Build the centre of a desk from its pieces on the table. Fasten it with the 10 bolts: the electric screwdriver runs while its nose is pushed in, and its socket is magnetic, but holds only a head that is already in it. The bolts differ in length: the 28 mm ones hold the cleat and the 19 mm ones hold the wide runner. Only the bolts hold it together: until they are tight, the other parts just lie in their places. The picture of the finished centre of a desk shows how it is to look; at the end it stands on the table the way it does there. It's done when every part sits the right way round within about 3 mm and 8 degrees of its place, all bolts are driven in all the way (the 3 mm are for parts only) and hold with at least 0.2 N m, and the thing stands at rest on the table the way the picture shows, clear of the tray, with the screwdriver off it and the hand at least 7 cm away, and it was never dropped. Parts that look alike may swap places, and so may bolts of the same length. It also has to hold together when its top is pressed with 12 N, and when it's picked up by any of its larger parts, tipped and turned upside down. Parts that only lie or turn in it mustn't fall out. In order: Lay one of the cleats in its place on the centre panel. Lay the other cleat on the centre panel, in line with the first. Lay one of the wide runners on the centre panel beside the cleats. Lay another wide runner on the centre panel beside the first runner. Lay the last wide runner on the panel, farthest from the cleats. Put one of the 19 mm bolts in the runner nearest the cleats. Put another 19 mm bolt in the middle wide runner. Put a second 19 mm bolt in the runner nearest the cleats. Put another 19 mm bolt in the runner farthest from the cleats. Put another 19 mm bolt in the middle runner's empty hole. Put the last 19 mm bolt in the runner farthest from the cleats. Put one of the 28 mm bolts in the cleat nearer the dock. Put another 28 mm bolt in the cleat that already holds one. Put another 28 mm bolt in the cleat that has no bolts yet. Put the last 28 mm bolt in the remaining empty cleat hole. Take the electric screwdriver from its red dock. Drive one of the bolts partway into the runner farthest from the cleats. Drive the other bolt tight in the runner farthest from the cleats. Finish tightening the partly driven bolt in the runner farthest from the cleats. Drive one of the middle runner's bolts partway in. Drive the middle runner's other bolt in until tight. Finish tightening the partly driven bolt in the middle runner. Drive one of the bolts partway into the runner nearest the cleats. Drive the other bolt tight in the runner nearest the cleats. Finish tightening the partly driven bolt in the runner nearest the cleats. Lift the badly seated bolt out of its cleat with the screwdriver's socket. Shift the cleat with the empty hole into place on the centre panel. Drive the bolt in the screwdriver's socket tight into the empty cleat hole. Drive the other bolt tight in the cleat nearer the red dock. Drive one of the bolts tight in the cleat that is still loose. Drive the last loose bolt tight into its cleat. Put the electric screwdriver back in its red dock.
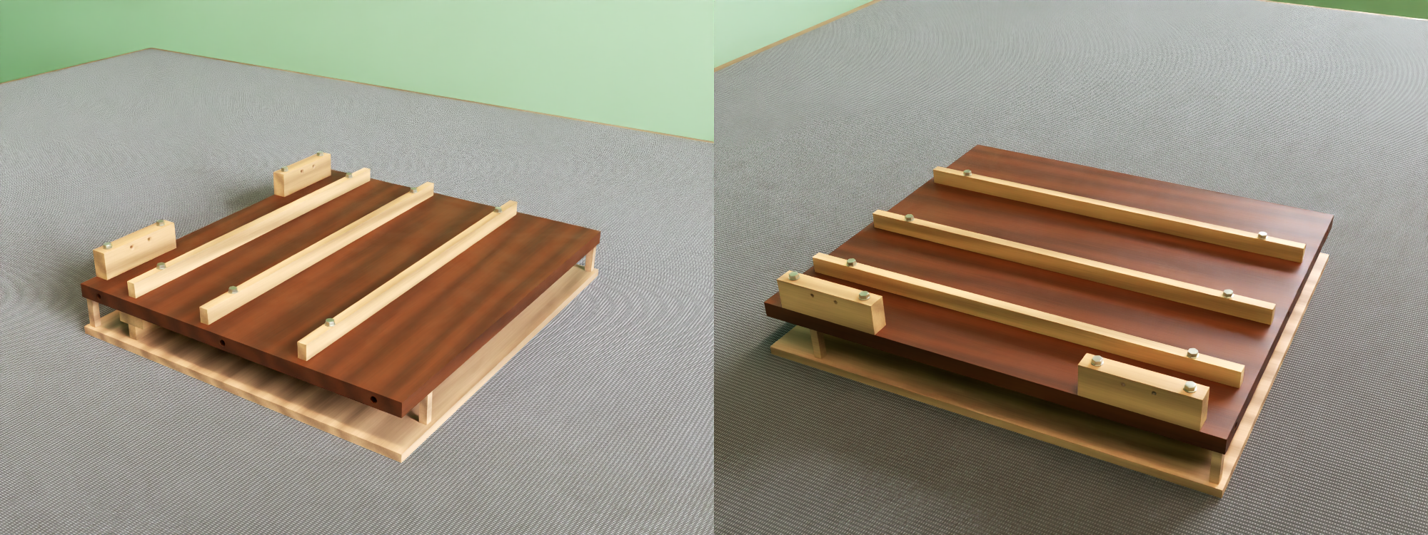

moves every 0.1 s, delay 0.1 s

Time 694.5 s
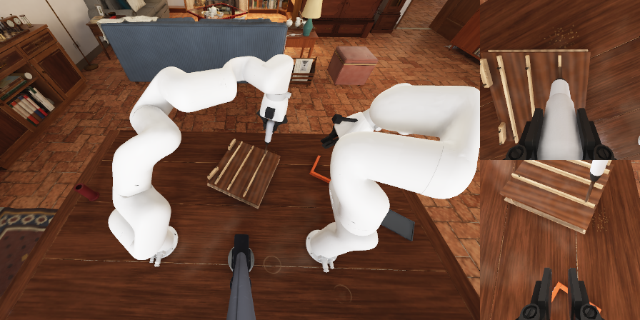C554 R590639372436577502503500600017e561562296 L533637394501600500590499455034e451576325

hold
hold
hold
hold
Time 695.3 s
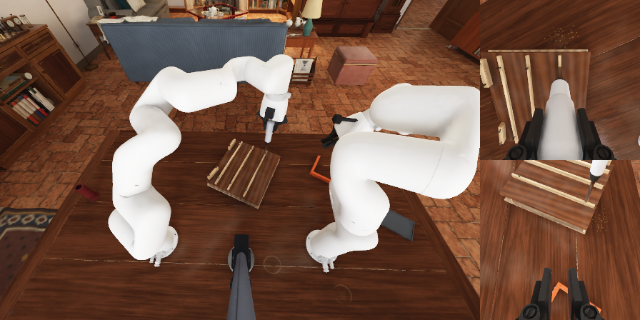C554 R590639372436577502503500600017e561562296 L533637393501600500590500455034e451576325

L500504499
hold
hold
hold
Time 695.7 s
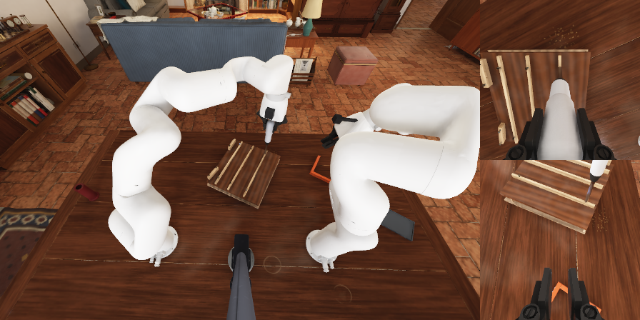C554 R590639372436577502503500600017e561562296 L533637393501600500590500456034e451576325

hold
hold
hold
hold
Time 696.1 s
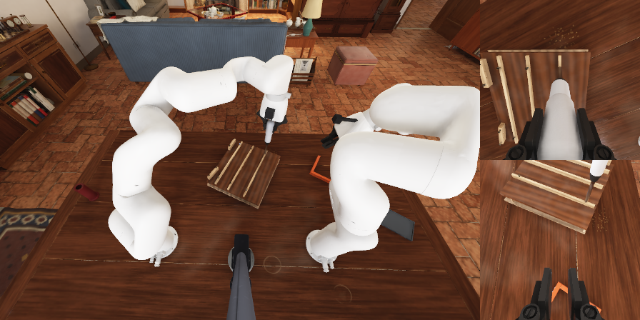C554 R590639372436577502503500600017e561562296 L533637393501600500590500456034e451576325

L499504499
hold
hold
hold
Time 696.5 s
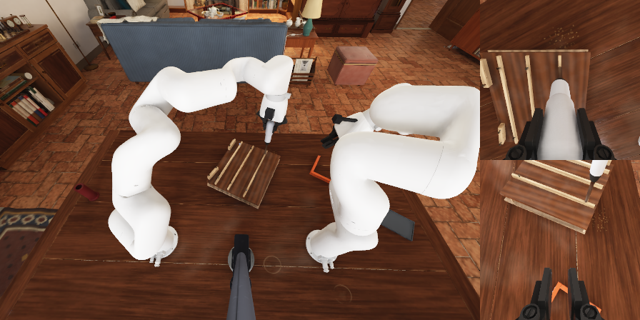C554 R590639372436577502503500600017e561562296 L533637393501600500590499456034e450576325

hold
L500504500
hold
L499505499
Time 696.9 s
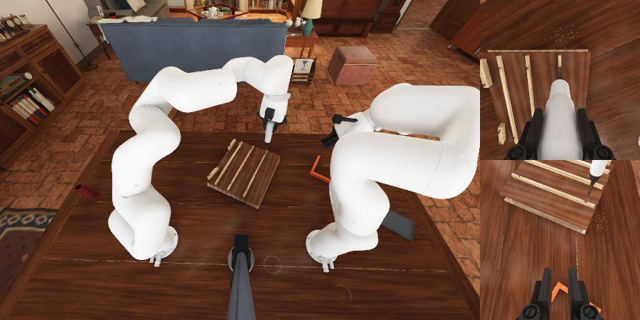C554 R590639372436577502503500600017e561562296 L533637394501600500590499456034e451576325

hold
hold
hold
hold
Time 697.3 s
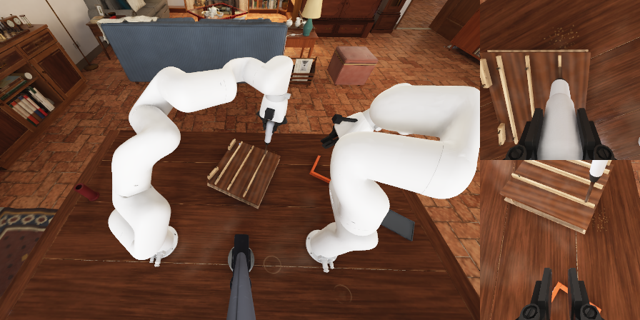C554 R590639372436577502503500600017e561562296 L533637393501600500590499456034e450576325

L500505500
hold
hold
hold
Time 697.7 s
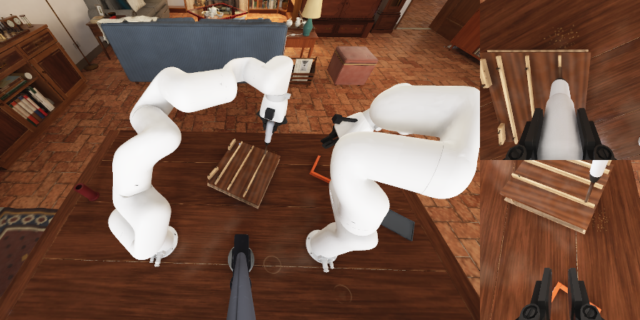C554 R590639372436577502503500600017e561562296 L533638394501600500590499456034e451576325

hold
hold
L499505499
hold
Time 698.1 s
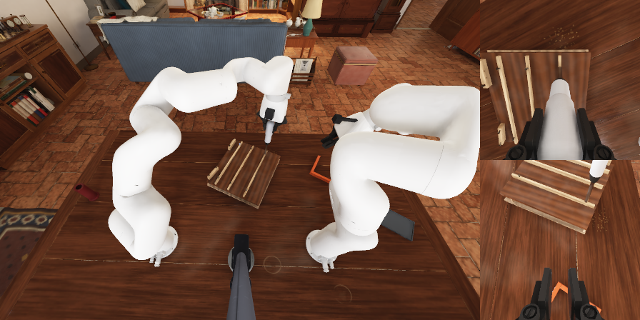C554 R590639372436577502503500600017e561562296 L533638394501600500590499456034e451576325

hold
hold
hold
hold
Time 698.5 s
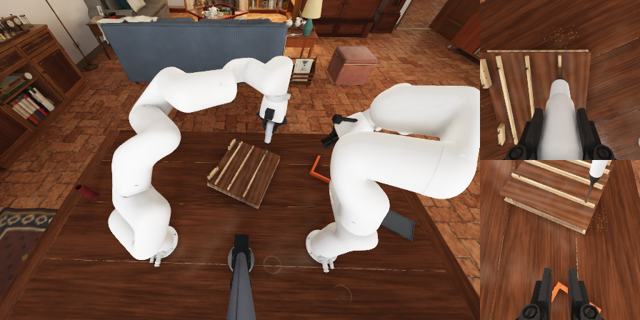C554 R590639372436577502503500600017e561562296 L533638393501600500590499456034e450576325

hold
hold
L500505499
hold
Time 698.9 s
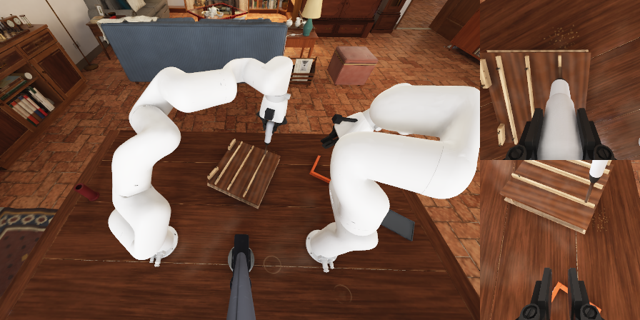C554 R590639372436577502503500600017e561562296 L533638393501600500590499456034e450576325

hold
hold
L499505500
hold
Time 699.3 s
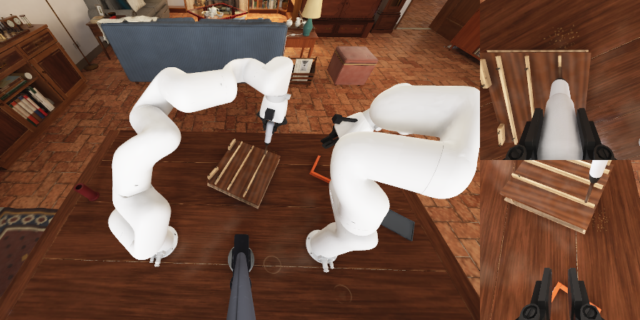C554 R590639372436577502503500600017e561562296 L533638393501600500590500456034e451576325

hold
hold
hold
hold
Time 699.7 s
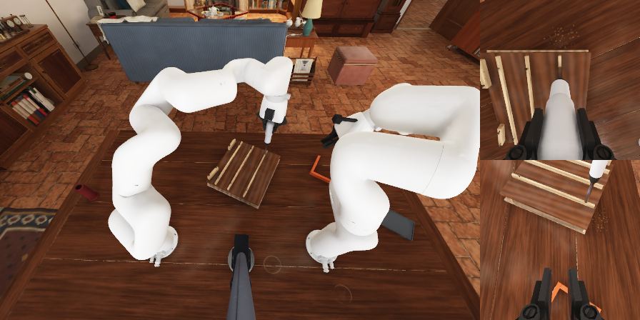C554 R590639372436577502503500600017e561562296 L533638394501600500590499455034e451576325

hold
L500505499
hold
hold
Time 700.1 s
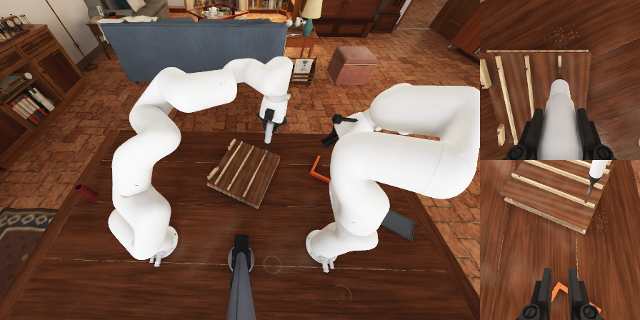C554 R590639372436577502503500600017e561562296 L533638394501600500590499456034e451576325

hold
hold
L499505499
hold
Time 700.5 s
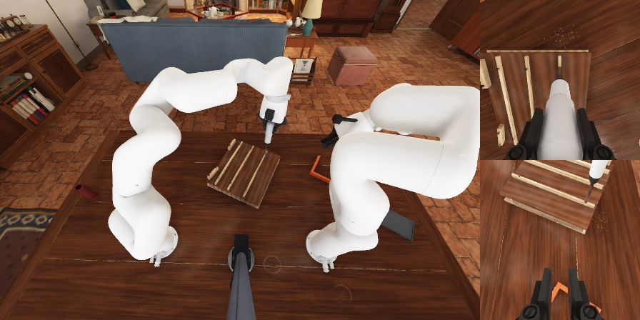C554 R590639372436577502503500600017e561562296 L533638393501600500590500456034e451576325

hold
hold
hold
hold
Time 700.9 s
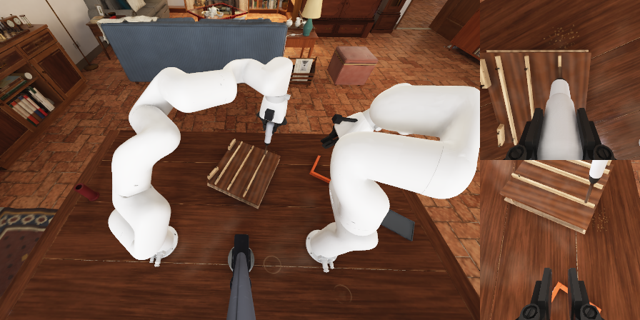C554 R590639372436577502503500600017e561562296 L533638393501600500590499456034e450576325

hold
hold
hold
hold
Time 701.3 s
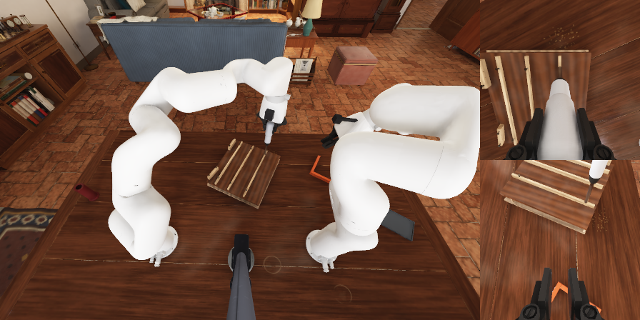C554 R590639372436577502503500600017e561562296 L533638393501600500590499456034e450576325

hold
hold
hold
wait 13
L500504500499499501500
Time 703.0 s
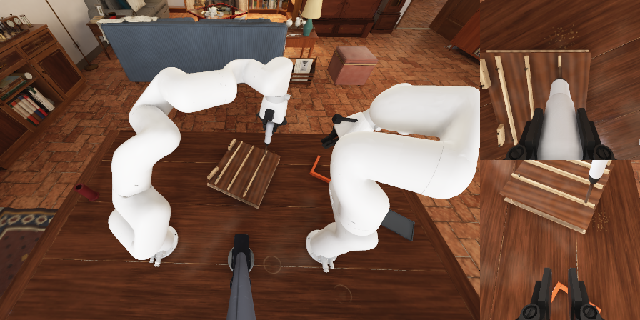C554 R590639372436577502503500600017e561562296 L533638393501600500590499456034e450576325

L500502500499496501500
L500500500499494500500
L500499500
L500499500500498500500
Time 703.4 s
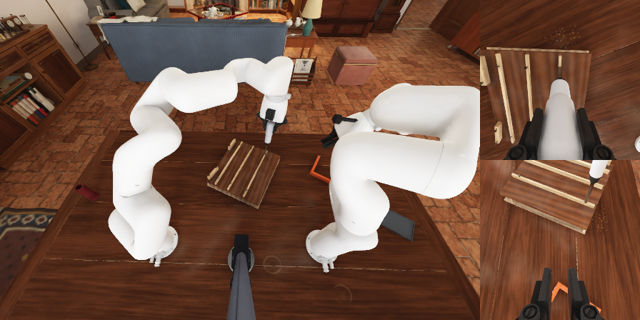C554 R590639372436577502503500600017e561562296 L533638394500600500592500460034e451576325

L500499500
L500498501
hold
L500496501
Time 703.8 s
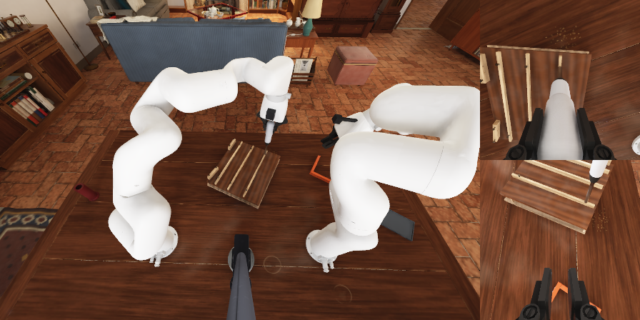C554 R590639372436577502503500600017e561562296 L533638393500600500592500462034e451576325

L500494500
L499490498
L497486493
L494487484500501500500
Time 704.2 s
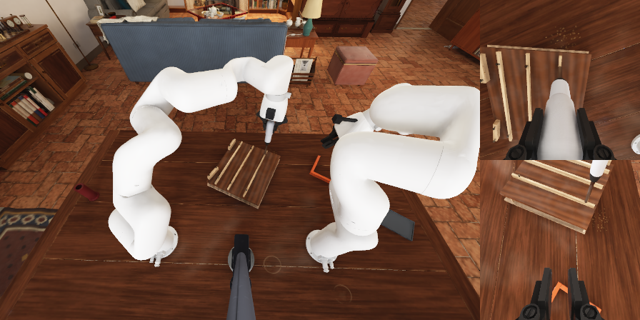C554 R590639372436577502503500600017e561562296 L533636393501600500592500462034e451576325

L488493471
L482495463500502500500
L480497460
L478498457499502501500
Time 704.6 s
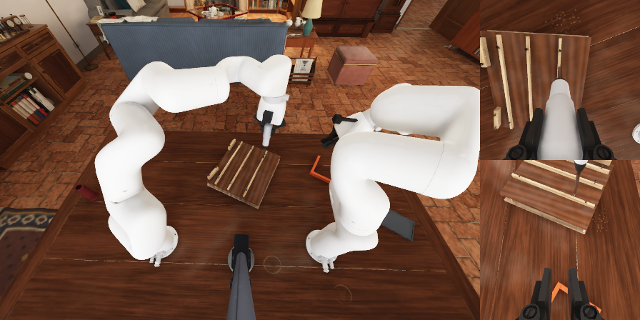C554 R590639372436576502503500600017e561562296 L528633382501600500592499460034e444568316

L479497455
L479495455500501500500
L478496456500502500500
L478497458
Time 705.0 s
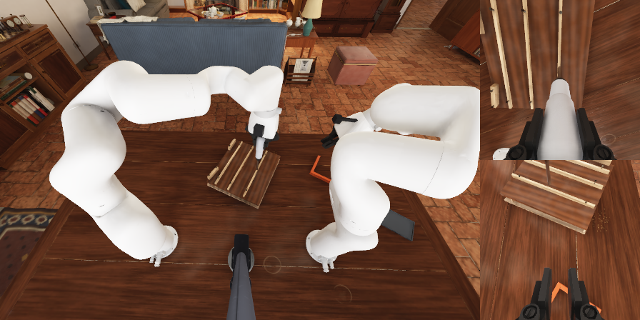C554 R590639372436576502503500600017e561562296 L519632363500600500591500458034e432560300

L477497458499501501500
L480497460500502501500
L485497469500502500500
L491498479
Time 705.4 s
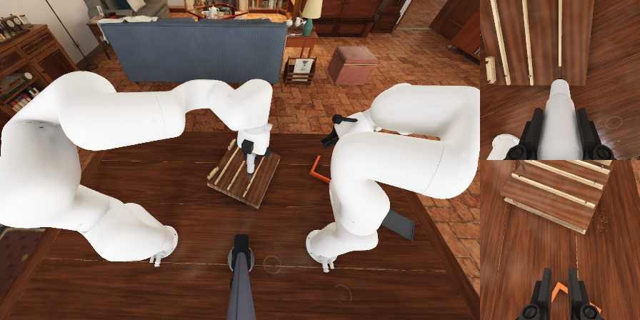C554 R590639372436576502503500600017e561562296 L509631345500600500590500456034e421558285

L495499491
hold
hold
hold
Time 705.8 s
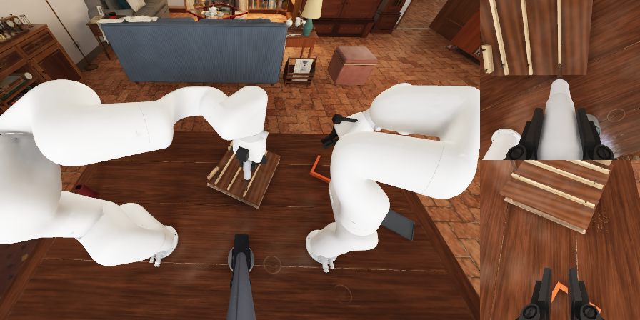C554 R590639372436577502503500600017e561562296 L507631339500600500589500455034e418558280

hold
hold
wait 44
L500502500
L501504501
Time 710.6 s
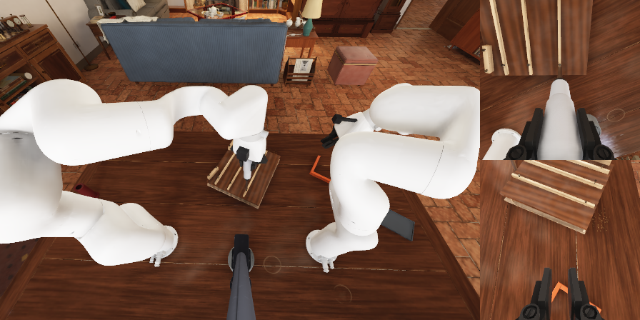C554 R590639372436577502503500600017e561562296 L507631340500600500589500455034e418558281

L501505501
L500503500
L500503500
L500502501
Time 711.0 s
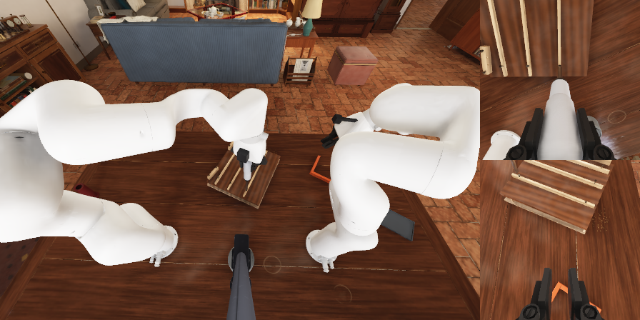C554 R590639372436577502503500600017e561562296 L507633340500600500589500455034e418558281

L500503501
L500503500
hold
hold
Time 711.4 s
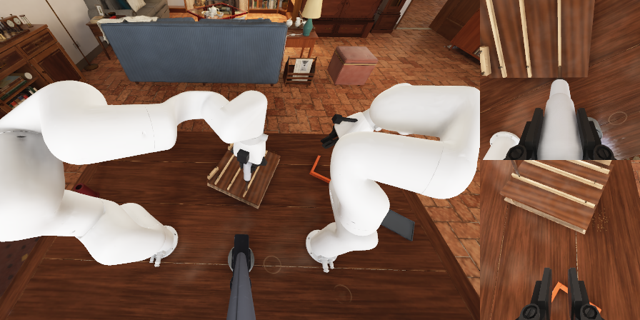C554 R590639372436577502503500600017e561562296 L507635340500600500589500455034e419558281

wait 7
L500500501
hold
L499501501
hold
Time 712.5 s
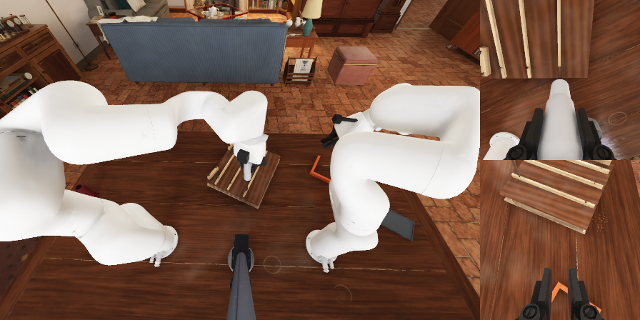C554 R590639372436577502503500600017e561562296 L507635340500600500589500455034e419558281

hold
hold
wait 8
L500500500
hold
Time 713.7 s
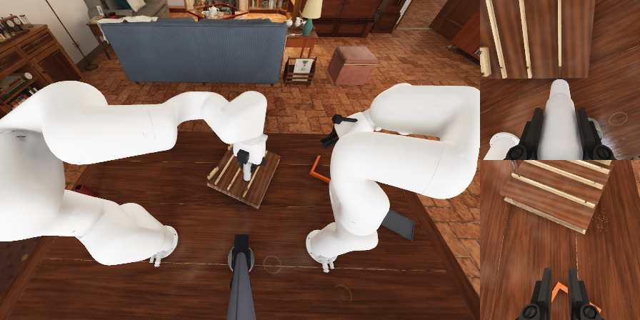C554 R590639372436577502503500600017e561562296 L507635340500600500589500455034e419558281

hold
hold
L500500500
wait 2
L500500500
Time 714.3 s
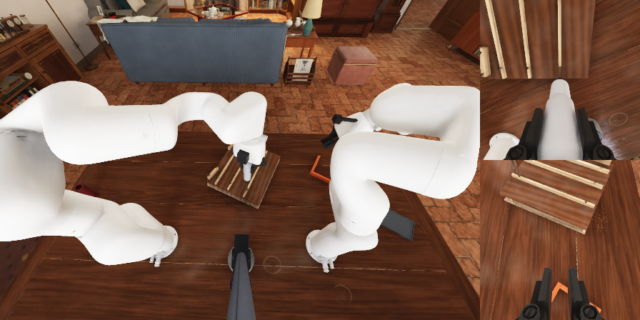C554 R590639372436577502503500600017e561562296 L507636340500600500589500455034e419558281

hold
hold
L500500500
hold
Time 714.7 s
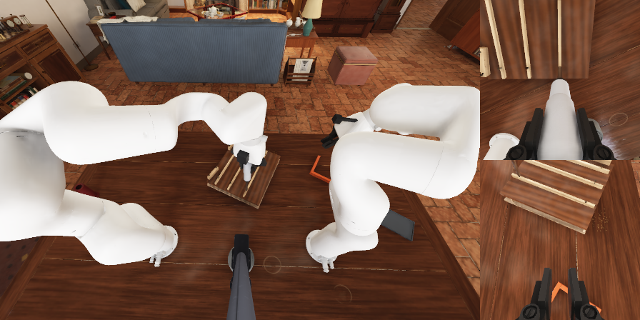C554 R590639372436577502503500600017e561562296 L507636340500600500589500455034e419558282

hold
hold
hold
hold
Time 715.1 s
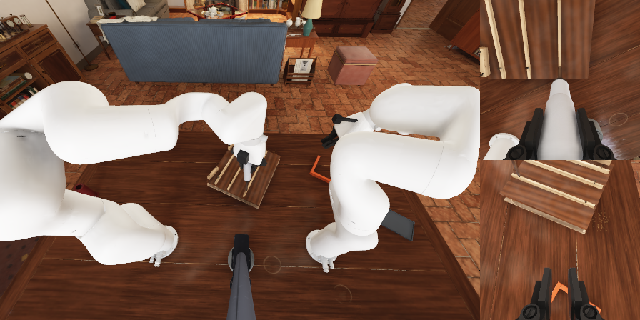C554 R590639372436577502503500600017e561562296 L507636340500600500589500455034e419558282

hold
hold
hold
hold
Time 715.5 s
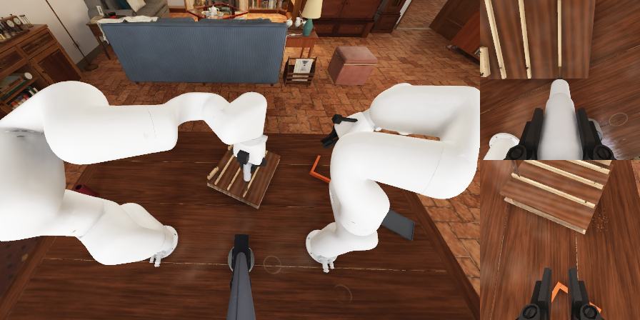C554 R590639372436577502503500600017e561562296 L507636340500600500589500455034e419558282

hold
hold
hold
hold
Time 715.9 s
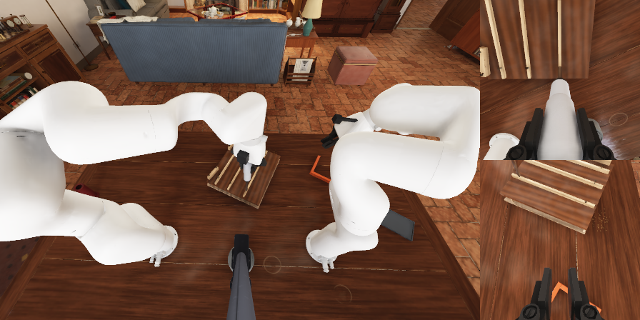C554 R590639372436577502503500600017e561562296 L507636340500600500589500455034e419558282

L500501500
L499502500
L499503500
hold
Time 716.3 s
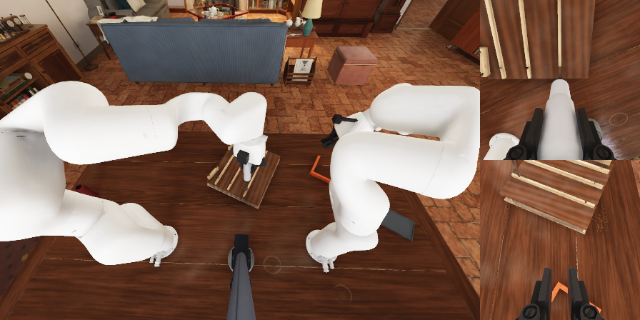C554 R590639372436577502503500600017e561562296 L507636340500600500589499455034e419558282

L499504499
hold
hold
L499504500
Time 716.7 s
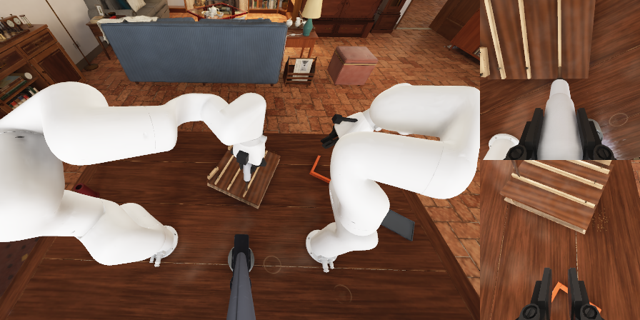C554 R590639372436577502503500600017e561562296 L507636340501600500589499455034e419558281

hold
hold
L499504499
hold
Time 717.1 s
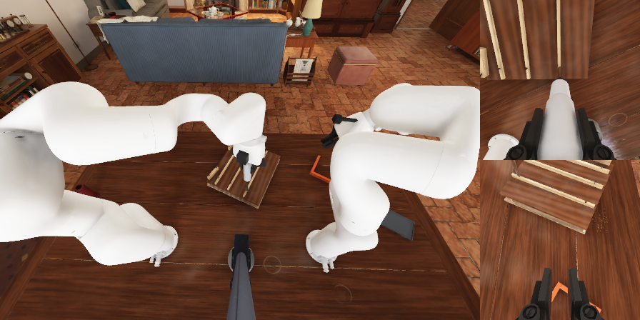C554 R590639372436577502503500600017e561562296 L507636340501600500589499455034e419558281

L498505500
hold
hold
hold
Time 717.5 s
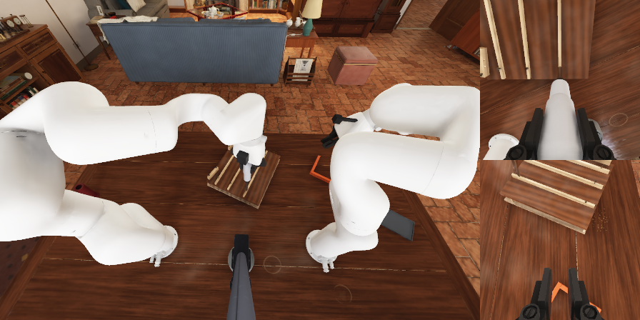C554 R590639372436577502503500600017e561562296 L507637340501600500589499455034e419558282

hold
hold
L499504499
hold
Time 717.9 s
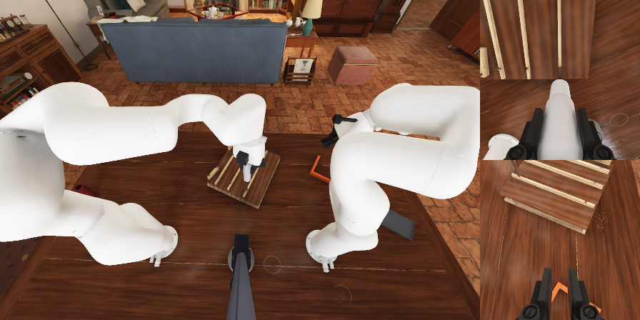C554 R590639372436577502503500600017e561562296 L507637340501600500589499455034e419558281

hold
hold
L499504500
hold
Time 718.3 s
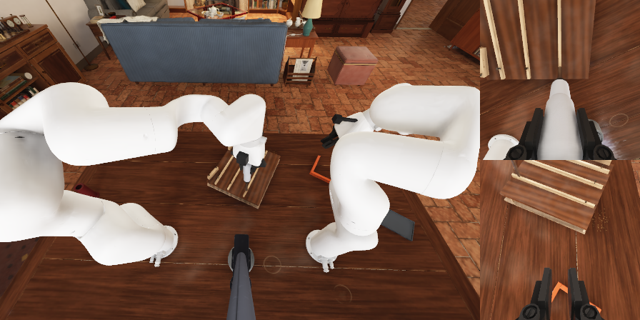C554 R590639372436577502503500600017e561562296 L507637340501600500589499455034e418558281

hold
hold
L499502500
L499501500
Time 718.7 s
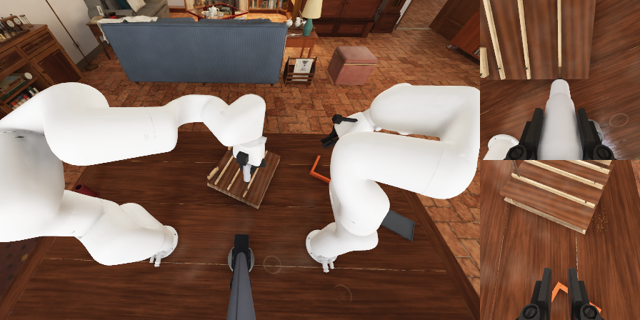C554 R590639372436577502503500600017e561562296 L507637340501600500589499455034e419558281

L500501500
L500500500
hold
hold
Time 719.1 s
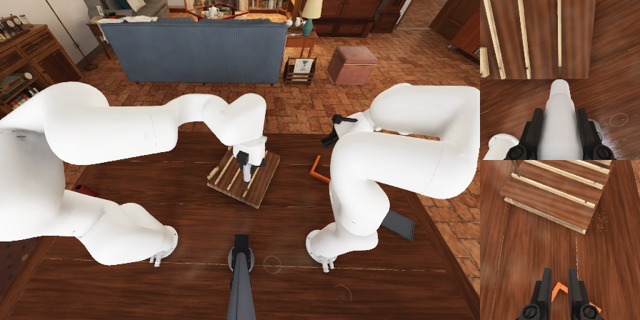C554 R590639372436577502503500600017e561562296 L507637340501600500589499455034e419558281

L500500500
L500499500
hold
hold
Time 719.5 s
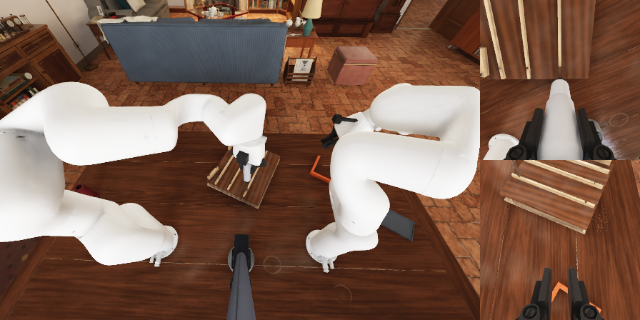C554 R590639372436577502503500600017e561562296 L507637340501600500589499455034e419558281

hold
hold
hold
hold
